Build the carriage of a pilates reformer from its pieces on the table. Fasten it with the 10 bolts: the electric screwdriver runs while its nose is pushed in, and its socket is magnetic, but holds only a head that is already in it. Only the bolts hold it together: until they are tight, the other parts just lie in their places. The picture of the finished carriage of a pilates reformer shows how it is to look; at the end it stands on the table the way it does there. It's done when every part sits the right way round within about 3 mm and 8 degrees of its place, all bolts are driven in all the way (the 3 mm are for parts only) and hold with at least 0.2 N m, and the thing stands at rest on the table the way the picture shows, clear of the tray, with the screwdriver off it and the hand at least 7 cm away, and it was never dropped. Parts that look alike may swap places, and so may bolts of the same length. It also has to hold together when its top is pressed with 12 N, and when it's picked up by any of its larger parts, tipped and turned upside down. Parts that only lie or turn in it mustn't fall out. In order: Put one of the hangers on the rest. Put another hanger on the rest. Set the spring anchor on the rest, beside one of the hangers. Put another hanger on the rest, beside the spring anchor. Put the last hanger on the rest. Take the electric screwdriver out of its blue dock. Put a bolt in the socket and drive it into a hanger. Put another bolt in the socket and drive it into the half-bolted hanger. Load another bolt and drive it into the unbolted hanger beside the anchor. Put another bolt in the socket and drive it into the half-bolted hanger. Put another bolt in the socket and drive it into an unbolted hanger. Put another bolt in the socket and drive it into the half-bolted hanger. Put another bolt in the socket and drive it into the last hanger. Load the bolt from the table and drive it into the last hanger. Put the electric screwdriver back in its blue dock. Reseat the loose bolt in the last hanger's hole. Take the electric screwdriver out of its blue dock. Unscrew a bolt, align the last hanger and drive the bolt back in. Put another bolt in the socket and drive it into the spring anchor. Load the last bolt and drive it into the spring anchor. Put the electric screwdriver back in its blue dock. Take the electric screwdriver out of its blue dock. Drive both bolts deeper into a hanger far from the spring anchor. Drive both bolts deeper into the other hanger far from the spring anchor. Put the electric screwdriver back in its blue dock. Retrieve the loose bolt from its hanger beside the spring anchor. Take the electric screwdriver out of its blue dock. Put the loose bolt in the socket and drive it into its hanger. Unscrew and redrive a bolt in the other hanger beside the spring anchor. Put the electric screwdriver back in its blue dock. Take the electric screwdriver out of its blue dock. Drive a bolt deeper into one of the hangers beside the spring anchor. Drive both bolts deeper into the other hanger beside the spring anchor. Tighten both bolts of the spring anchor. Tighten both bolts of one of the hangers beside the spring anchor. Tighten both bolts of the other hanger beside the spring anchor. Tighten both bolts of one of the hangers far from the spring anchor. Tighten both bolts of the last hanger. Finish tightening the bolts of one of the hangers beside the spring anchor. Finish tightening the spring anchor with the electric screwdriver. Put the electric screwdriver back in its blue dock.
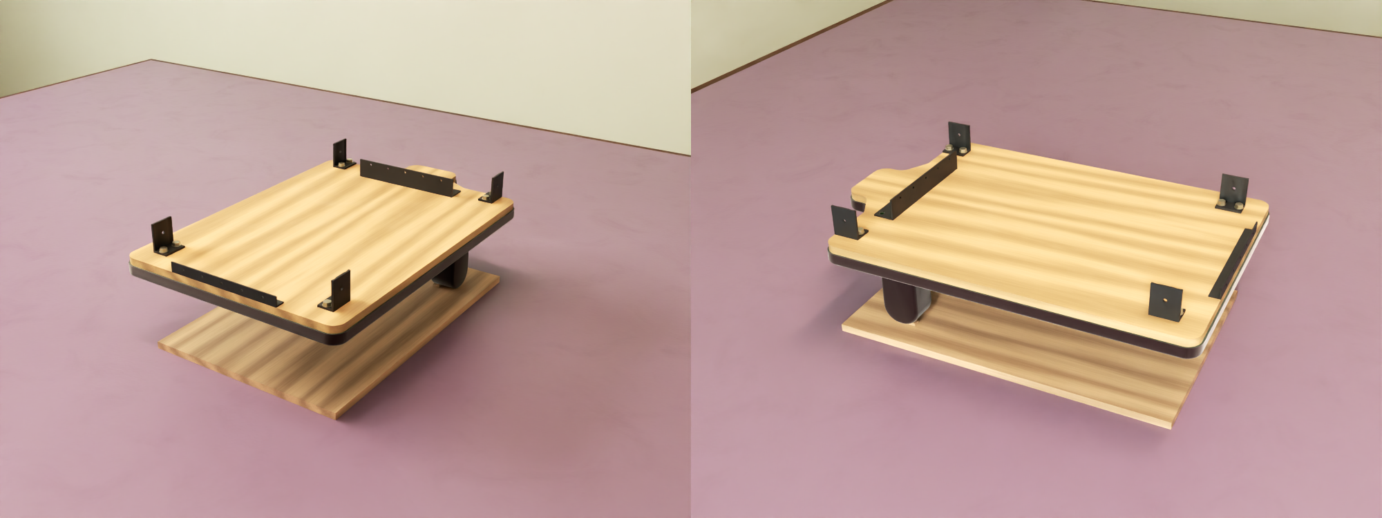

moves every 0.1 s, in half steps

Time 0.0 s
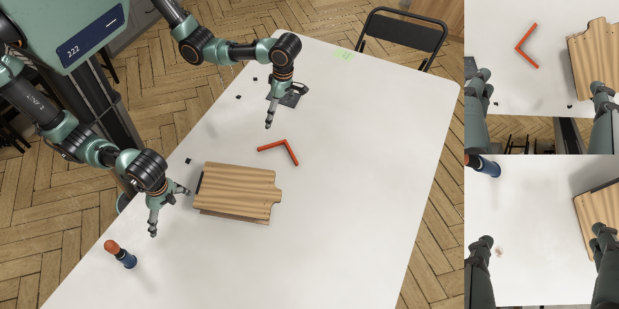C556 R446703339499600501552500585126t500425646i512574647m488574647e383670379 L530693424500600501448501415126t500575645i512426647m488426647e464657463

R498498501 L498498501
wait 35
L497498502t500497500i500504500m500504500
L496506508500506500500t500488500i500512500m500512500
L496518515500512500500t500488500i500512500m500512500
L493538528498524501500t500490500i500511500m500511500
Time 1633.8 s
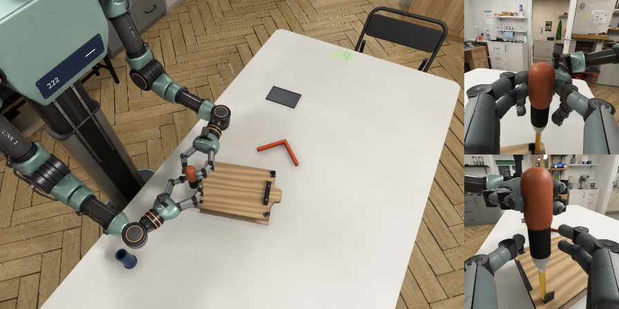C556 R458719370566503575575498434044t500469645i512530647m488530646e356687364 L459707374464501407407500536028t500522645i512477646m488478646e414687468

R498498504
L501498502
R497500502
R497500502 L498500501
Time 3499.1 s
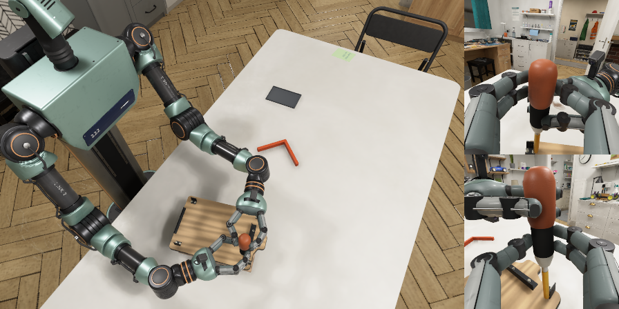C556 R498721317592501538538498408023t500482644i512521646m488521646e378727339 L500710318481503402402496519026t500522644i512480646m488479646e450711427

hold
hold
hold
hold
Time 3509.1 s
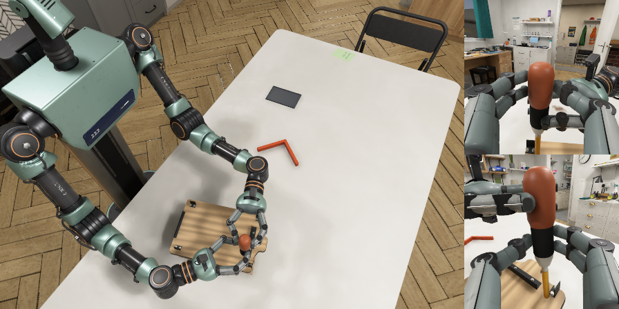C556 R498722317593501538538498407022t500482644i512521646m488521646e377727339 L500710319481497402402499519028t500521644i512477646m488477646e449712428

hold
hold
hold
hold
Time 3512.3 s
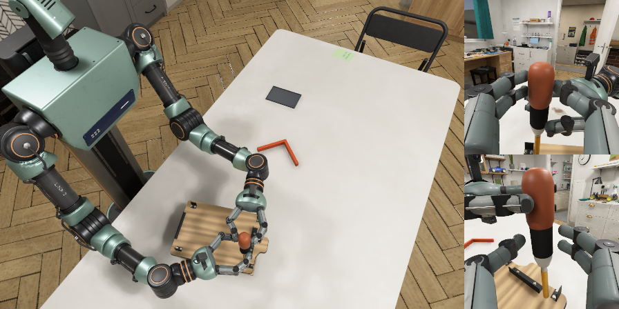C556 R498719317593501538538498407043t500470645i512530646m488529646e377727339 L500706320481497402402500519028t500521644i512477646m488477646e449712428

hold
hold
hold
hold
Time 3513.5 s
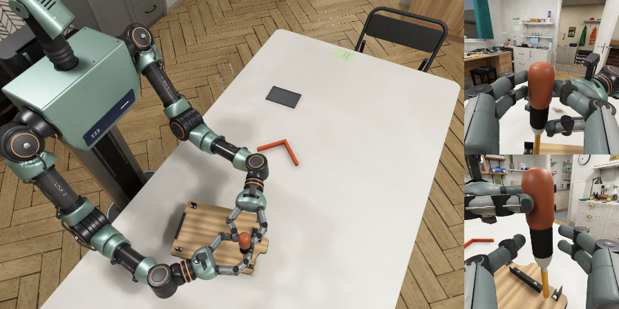C556 R498719317593501538538498407043t500470645i512530646m488529646e377727339 L500706320481497402402500519028t500521644i512477646m488477646e449712428

hold
hold
hold
hold
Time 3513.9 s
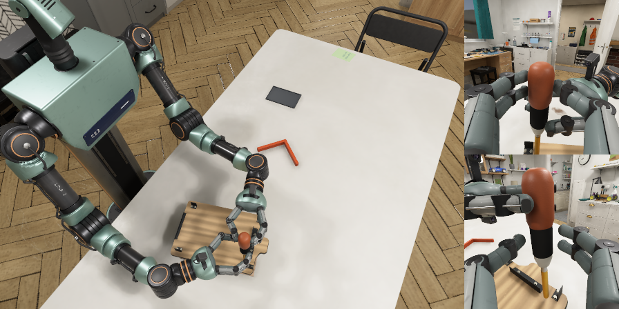C556 R498719317593501538538498407043t500470645i512530646m488529646e377727339 L500706320481497402402500519028t500521644i512477646m488477646e449712428

hold
hold
hold
hold
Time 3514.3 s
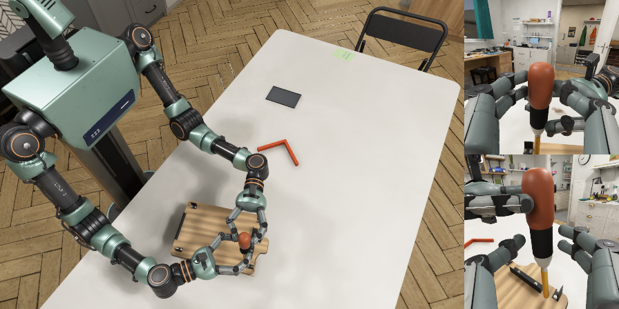C556 R498719317593501538538498407043t500470645i512530646m488529646e377727339 L500706320481497402402500519028t500521644i512477646m488477646e449712428

hold
hold
hold
hold
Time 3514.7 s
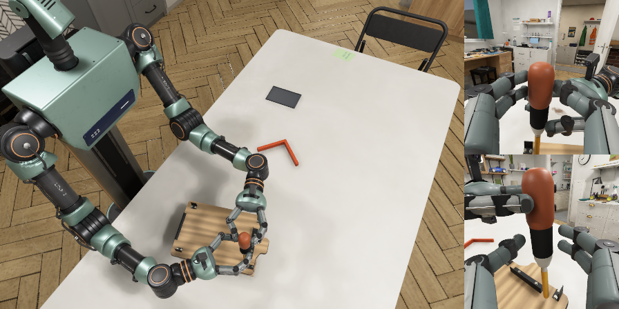C556 R498719317593501538538498407043t500470645i512530646m488529646e377727339 L500706320481497402402500519028t500521644i512477646m488477646e449712428

hold
hold
hold
hold
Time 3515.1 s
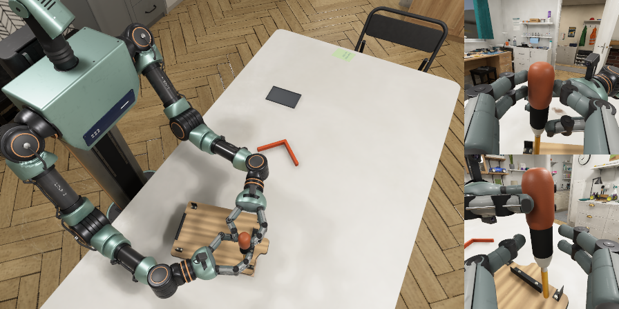C556 R498719317593501538538498407043t500470645i512530646m488529646e377727339 L500706320481497402402500519028t500521644i512477646m488477646e449712428

hold
hold
hold
hold
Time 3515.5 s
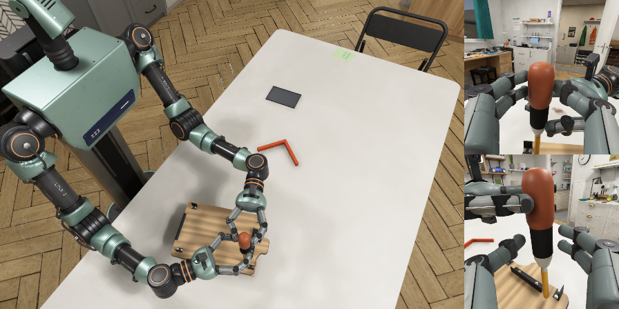C556 R498719317593501538538498407043t500470645i512530646m488529646e377727339 L500706320481497402402500519028t500521644i512477646m488477646e449712428

hold
hold
hold
hold
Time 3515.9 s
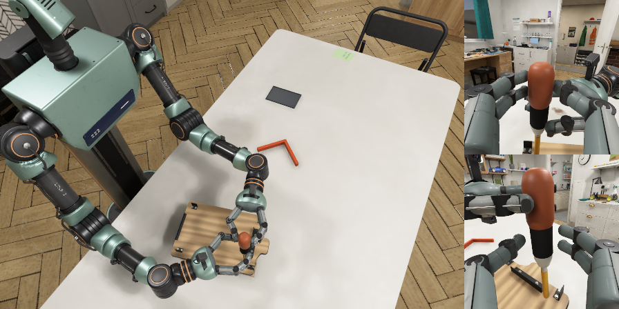C556 R498719317593501538538498407043t500470645i512530646m488529646e377727339 L500706320481497402402500519028t500521644i512477646m488477646e449712428

hold
hold
hold
hold
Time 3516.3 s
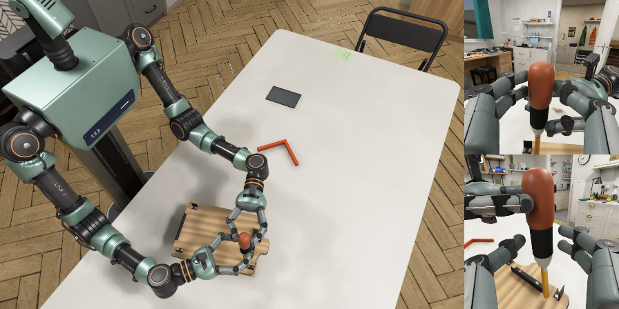C556 R498719317593501538538498407043t500470645i512530646m488529646e377727339 L500706320481497402402500519028t500521644i512477646m488477646e449712428

hold
hold
hold
hold
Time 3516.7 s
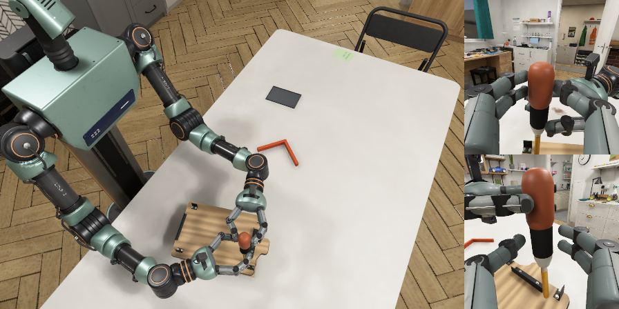C556 R498719317593501538538498407043t500470645i512530646m488529646e377727339 L500706320481497402402500519028t500521644i512477646m488477646e449712428

hold
hold
hold
hold
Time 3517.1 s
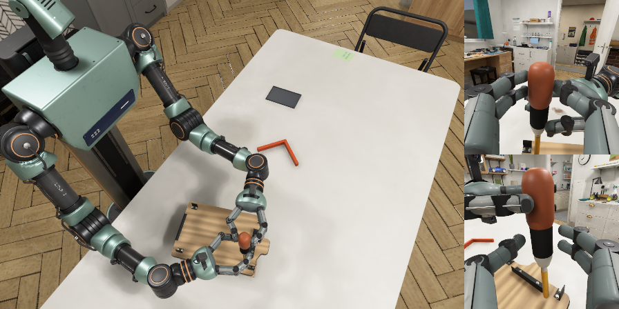C556 R498719317593501538538498407043t500470645i512530646m488529646e377727339 L500706320481497402402500519028t500521644i512477646m488477646e449712428

hold
hold
hold
hold
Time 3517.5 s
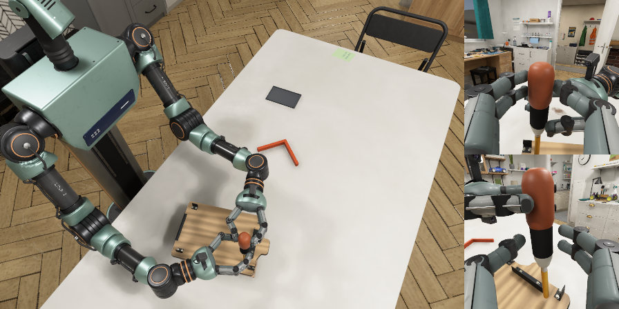C556 R498719317593501538538498407043t500470645i512530646m488529646e377727339 L500706320481497402402500519028t500521644i512477646m488477646e449712428

hold
hold
hold
hold
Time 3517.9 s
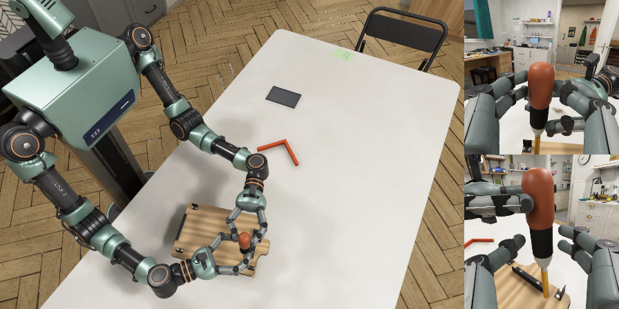C556 R498719317593501538538498407043t500470645i512530646m488529646e377727339 L500706320481497402402500519028t500521644i512477646m488477646e449712428

hold
hold
hold
hold
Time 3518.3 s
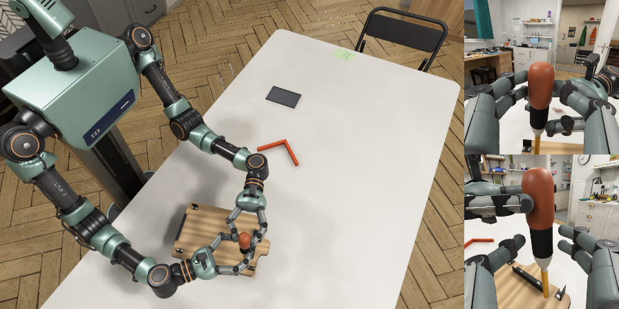C556 R498719317593501538538498407043t500470645i512530646m488529646e377727339 L500706320481497402402500519028t500521644i512477646m488477646e449712428

hold
hold
hold
hold
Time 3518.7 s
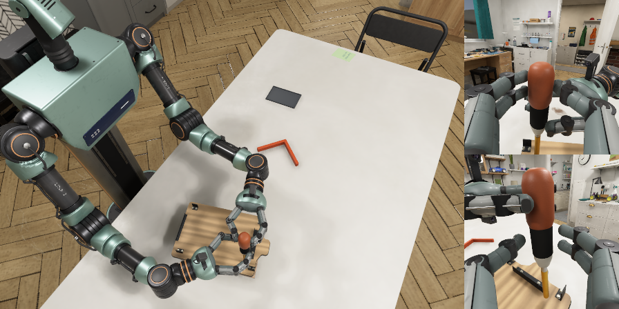C556 R498719317593501538538498407043t500470645i512530646m488529646e377727339 L500706320481497402402500519028t500521644i512477646m488477646e449712428

hold
hold
hold
hold
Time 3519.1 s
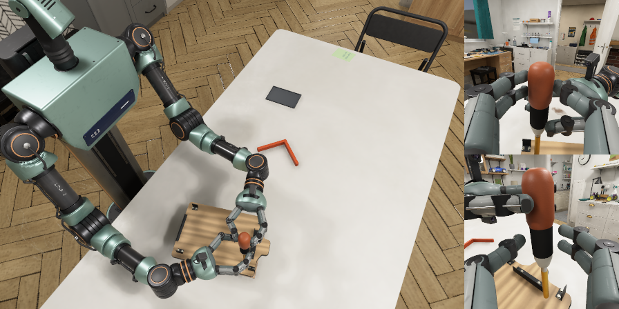C556 R498719317593501538538498407043t500470645i512530646m488529646e377727339 L500706320481497402402500519028t500521644i512477646m488477646e449712428

hold
hold
hold
hold
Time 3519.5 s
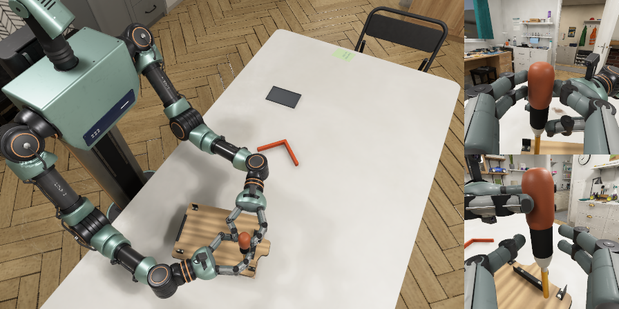C556 R498719317593501538538498407043t500470645i512530646m488529646e377727339 L500706320481497402402500519028t500521644i512477646m488477646e449712428

hold
hold
hold
hold
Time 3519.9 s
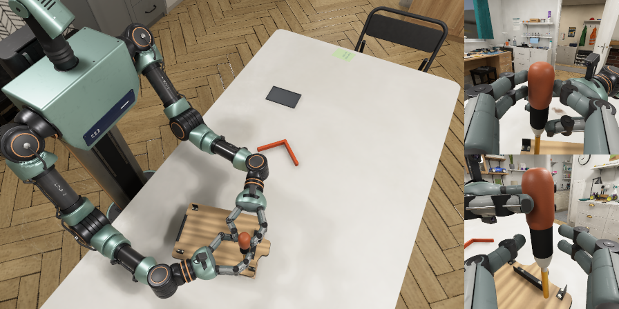C556 R498719317593501538538498407043t500470645i512530646m488529646e377727339 L500706320481497402402500519028t500521644i512477646m488477646e449712428

hold
hold
hold
Lt500470486
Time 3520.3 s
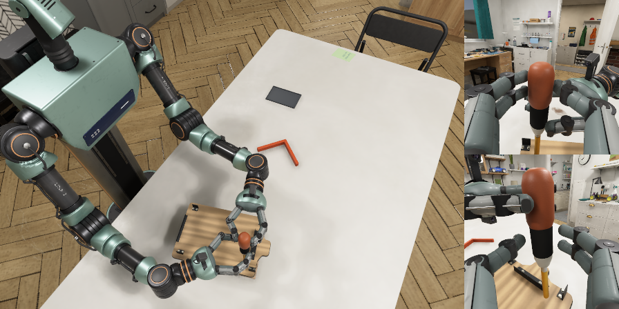C556 R498719317593501538538498407043t500470645i512530646m488529646e377727339 L500706320481497402402500519028t500521644i512477646m488477646e449712428

hold
hold
Lt500470485
hold
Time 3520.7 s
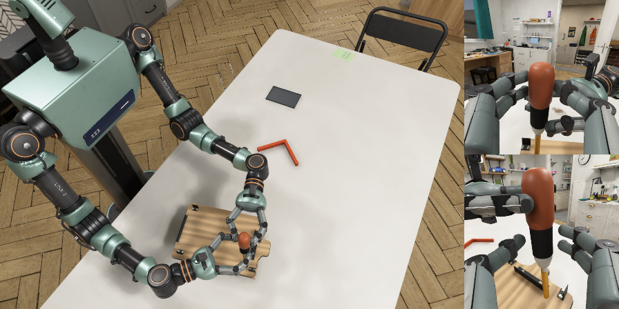C556 R498719317593501538538498407043t500470645i512530646m488529646e377727339 L500706320481497402402500519028t500522644i512477646m488477646e449712428

hold
hold
hold
hold
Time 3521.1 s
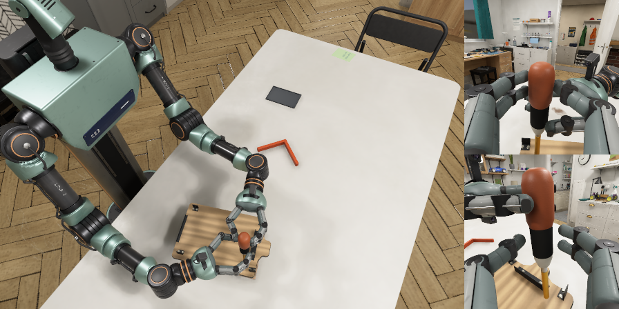C556 R498719317593501538538498407043t500470645i512530646m488529646e377727339 L500706320481497402402500519028t500522644i512477646m488477646e449712428

hold
hold
hold
hold
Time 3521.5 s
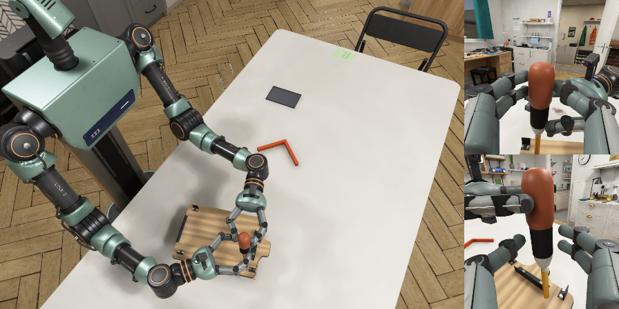C556 R498719317593501538538498407043t500470645i512530646m488529646e377727339 L500706320481497402402500519028t500522644i512477646m488477646e449712428

hold
hold
hold
hold
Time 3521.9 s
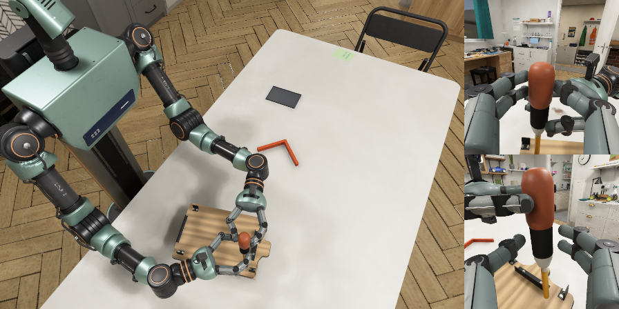C556 R498719317593501538538498407043t500470645i512530646m488529646e377727339 L500706320481497402402500519028t500522644i512477646m488477646e449712428

hold
hold
hold
hold
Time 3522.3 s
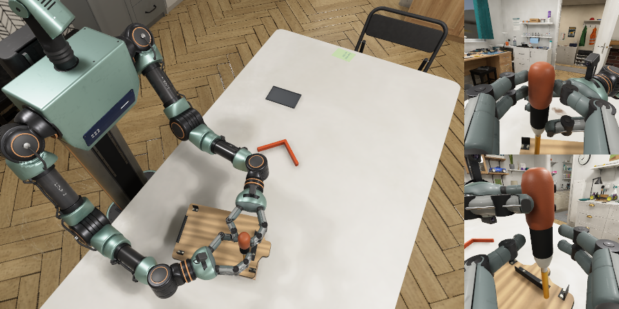C556 R498719317593501538538498407043t500470645i512530646m488529646e377727339 L500706320481497402402500519028t500522644i512477646m488477646e449712428

hold
hold
hold
hold
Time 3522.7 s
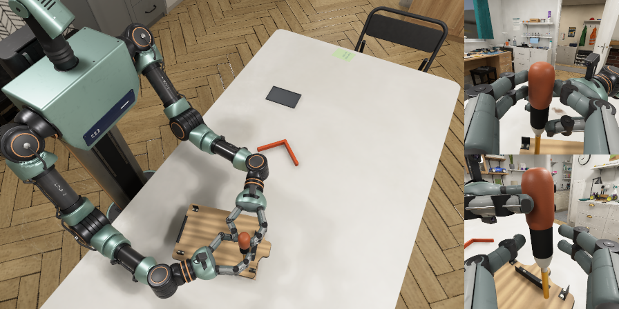C556 R498719317593501538538498407043t500470645i512530646m488529646e377727339 L500706320481497402402500519028t500522644i512477646m488477646e449712428

hold
hold
hold
hold
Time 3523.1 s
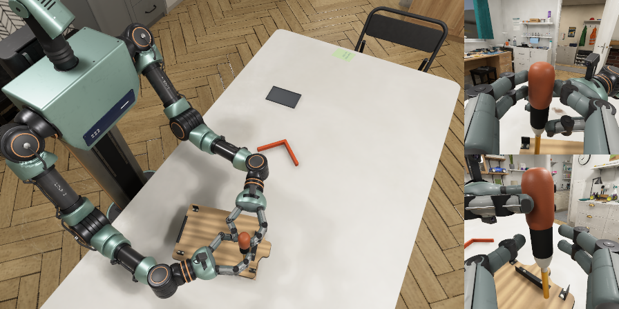C556 R498719317593501538538498407043t500470645i512530646m488529646e377727339 L500706320481497402402500519028t500522644i512477646m488477646e449712428

hold
hold
hold
hold
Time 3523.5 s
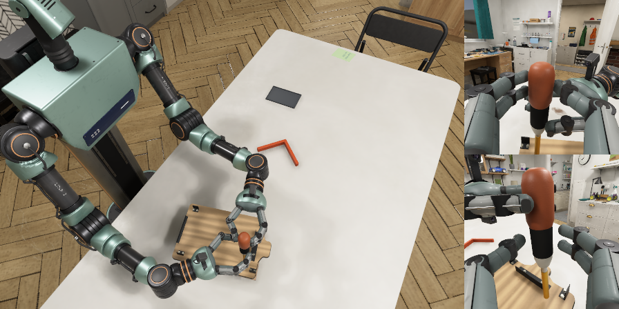C556 R498719317593501538538498407043t500470645i512530646m488529646e377727339 L500706320481497402402500519028t500522644i512477646m488477646e449712428

hold
hold
hold
hold
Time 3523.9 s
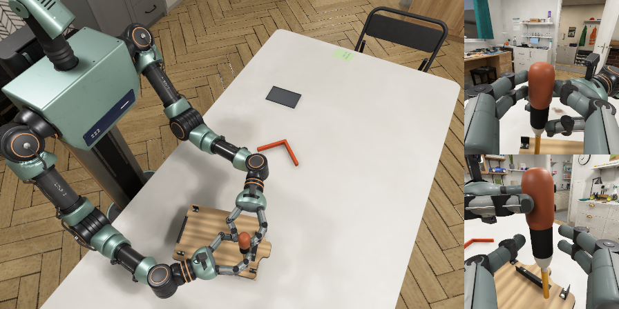C556 R498719317593501538538498407043t500470645i512530646m488529646e377727339 L500706320481497402402500519028t500522644i512477646m488477646e449712428

hold
hold
hold
hold
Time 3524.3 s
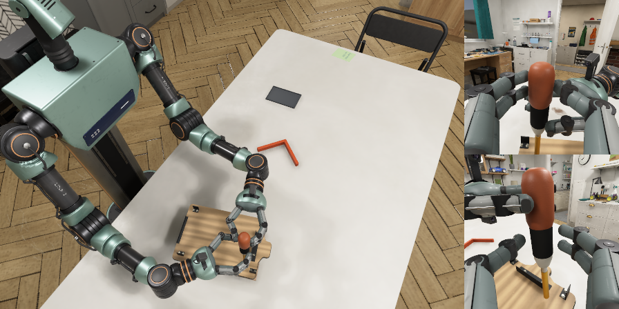C556 R498719317593501538538498407043t500470645i512530646m488529646e377727339 L500706320481497402402500519028t500522644i512477646m488477646e449712428

hold
hold
hold
hold
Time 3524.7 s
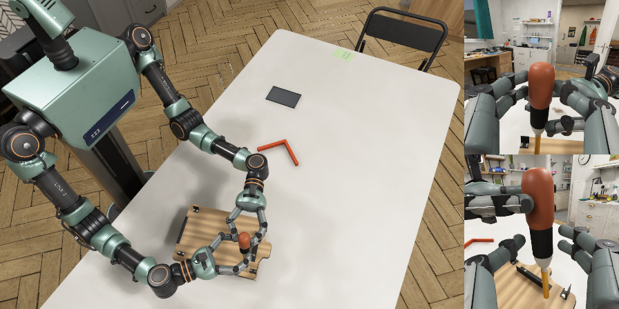C556 R498719317593501538538498407043t500470645i512530646m488529646e377727339 L500706320481497402402500519028t500522644i512477646m488477646e449712428

hold
hold
hold
hold
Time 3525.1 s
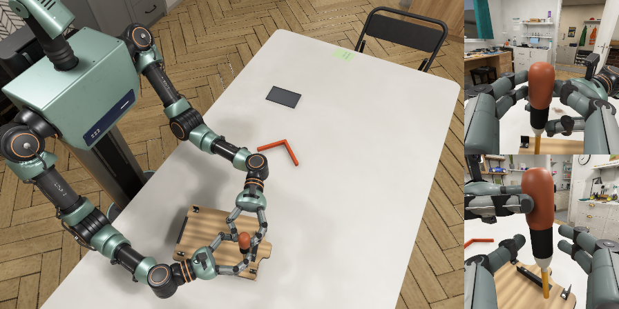C556 R498719317593501538538498407043t500470645i512530646m488529646e377727339 L500706320481497402402500519028t500522644i512477646m488477646e449712428

hold
hold
hold
hold
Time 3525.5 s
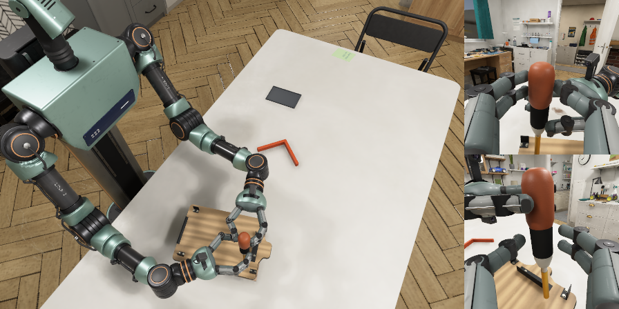C556 R498719317593501538538498407043t500470645i512530646m488529646e377727339 L500706320481497402402500519028t500522644i512477646m488477646e449712428

hold
hold
hold
hold
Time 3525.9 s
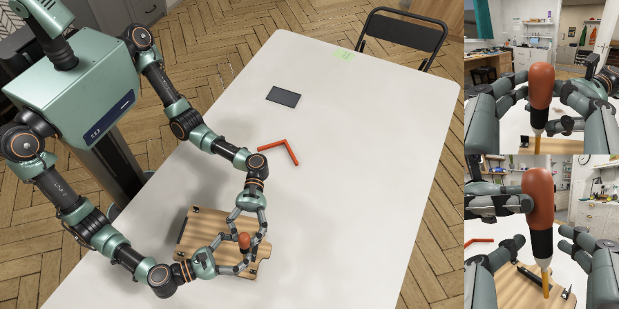C556 R498719317593501538538498407043t500470645i512530646m488529646e377727339 L500706320481497402402500519028t500522644i512477646m488477646e449712428

hold
hold
hold
hold
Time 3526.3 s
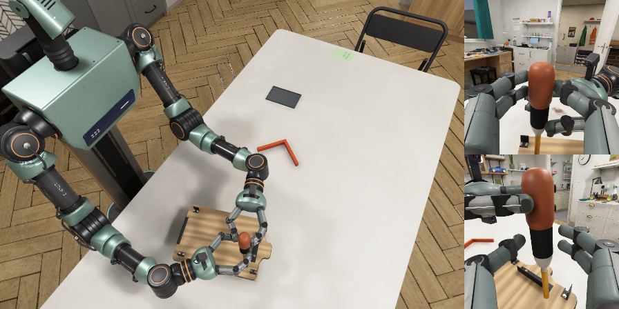C556 R498719317593501538538498407043t500470645i512530646m488529646e377727339 L500706320481497402402500519028t500522644i512477646m488477646e449712428

hold
hold
hold
hold
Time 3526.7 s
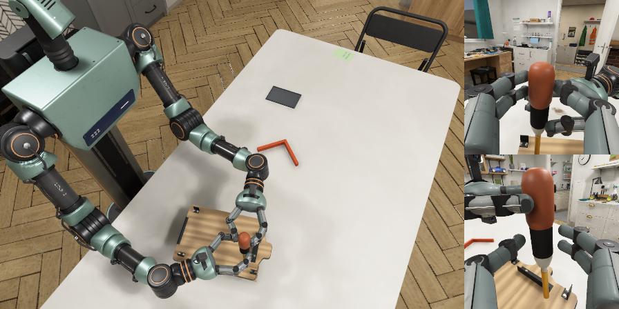C556 R498719317593501538538498407043t500470645i512530646m488529646e377727339 L500706320481497402402500519028t500522644i512477646m488477646e449712428

hold
hold
hold
hold
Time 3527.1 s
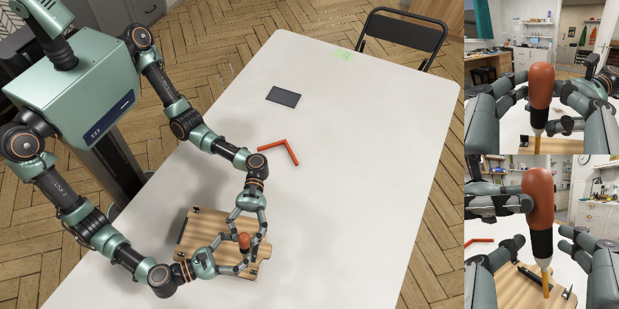C556 R498719317593501538538498407043t500470645i512530646m488529646e377727339 L500706320481497402402500519028t500522644i512477646m488477646e449712428

hold
hold
hold
hold
